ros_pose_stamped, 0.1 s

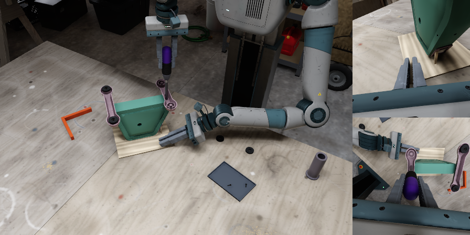R 509 -105 339, 2 -1 -100, 66 -75 2, 32. L 583 -80 22, 56 -69 -46, -78 -63 -1, 8. Base. Camera 1266 411 976, -61 -38 -70, -53 84 0
right_pose: {position: {x: 0.5093, y: -0.1046, z: 0.3389}, orientation: {x: 0.935, y: 0.354, z: 0.006, w: 0.009}}
right_gripper: {position: 0.0323}
left_pose: {position: {x: 0.5832, y: -0.0804, z: 0.0217}, orientation: {x: 0.769, y: -0.370, z: 0.471, w: 0.223}}
left_gripper: {position: 0.0079}
base: {forward: 0.0000, left: 0.0000, turn_left: 0.000}

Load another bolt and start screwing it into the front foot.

right_pose: {position: {x: 0.5120, y: -0.0987, z: 0.3372}, orientation: {x: 0.935, y: 0.353, z: -0.005, w: 0.035}}
right_gripper: {position: 0.0233}
left_pose: {position: {x: 0.5804, y: -0.0764, z: -0.0101}, orientation: {x: 0.790, y: -0.376, z: 0.438, w: 0.207}}
left_gripper: {position: 0.0090}
base: {forward: 0.0000, left: -0.0001, turn_left: 0.000}
